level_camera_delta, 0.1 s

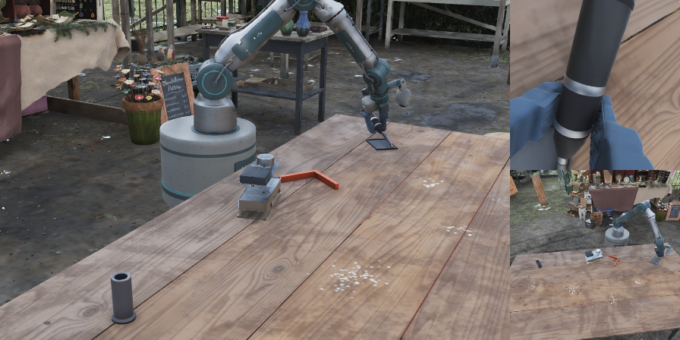R 477 658 2272, 21 89 41, 93 -32 20, 30. Base. Camera 703, 0 34 94, 100 -1 0

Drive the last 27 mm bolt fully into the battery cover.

R500500498499499503470
